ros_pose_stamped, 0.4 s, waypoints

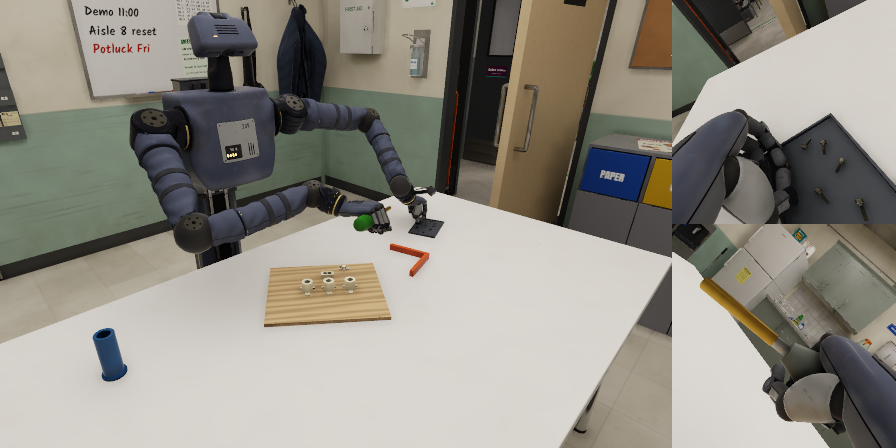R 583 130 162, 58 16 -80, 66 48 57, 0, tips 36 62 104, 19 34 73, 6 33 73, -8 28 69, -21 28 68. L 382 591 -2, 13 15 -98, 28 -95 -11, 0, tips 18 -38 104, 19 -56 106, 6 -44 67, -10 -41 60, -21 -40 54. Camera 1186 -616 624, -66 63 -41, 69 73 0
right_pose: {position: {x: 0.5834, y: 0.1297, z: 0.1619}, orientation: {x: 0.457, y: 0.832, z: 0.221, w: 0.224}}
right_gripper: {position: 0.0000}
right_thumb: {thumb_x: 0.0359, thumb_y: 0.0617, thumb_z: 0.1040}
right_index: {index_x: 0.0194, index_y: 0.0343, index_z: 0.0726}
right_middle: {middle_x: 0.0055, middle_y: 0.0328, middle_z: 0.0726}
right_ring: {ring_x: -0.0084, ring_y: 0.0279, ring_z: 0.0686}
right_little: {little_x: -0.0213, little_y: 0.0276, little_z: 0.0682}
left_pose: {position: {x: 0.3819, y: 0.5911, z: -0.0024}, orientation: {x: -0.985, y: -0.137, z: -0.077, w: 0.067}}
left_gripper: {position: 0.0000}
left_thumb: {thumb_x: 0.0177, thumb_y: -0.0379, thumb_z: 0.1041}
left_index: {index_x: 0.0188, index_y: -0.0561, index_z: 0.1064}
left_middle: {middle_x: 0.0063, middle_y: -0.0444, middle_z: 0.0666}
left_ring: {ring_x: -0.0097, ring_y: -0.0413, ring_z: 0.0597}
left_little: {little_x: -0.0213, little_y: -0.0401, little_z: 0.0540}

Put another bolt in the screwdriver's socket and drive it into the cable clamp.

right_pose: {position: {x: 0.5822, y: 0.1298, z: 0.1630}, orientation: {x: 0.455, y: 0.832, z: 0.220, w: 0.227}}
right_thumb: {thumb_x: 0.0341, thumb_y: 0.0651, thumb_z: 0.1025}
right_index: {index_x: 0.0206, index_y: 0.0443, index_z: 0.0575}
right_middle: {middle_x: 0.0052, middle_y: 0.0448, middle_z: 0.0547}
right_ring: {ring_x: -0.0114, ring_y: 0.0439, ring_z: 0.0547}
right_little: {little_x: -0.0222, little_y: 0.0388, little_z: 0.0444}
left_pose: {position: {x: 0.3810, y: 0.5920, z: -0.0027}, orientation: {x: -0.985, y: -0.137, z: -0.076, w: 0.067}}
left_thumb: {thumb_x: 0.0178, thumb_y: -0.0385, thumb_z: 0.1051}
left_index: {index_x: 0.0187, index_y: -0.0561, index_z: 0.1063}
left_middle: {middle_x: 0.0063, middle_y: -0.0445, middle_z: 0.0665}
left_ring: {ring_x: -0.0098, ring_y: -0.0401, ring_z: 0.0609}
left_little: {little_x: -0.0211, little_y: -0.0401, little_z: 0.0537}
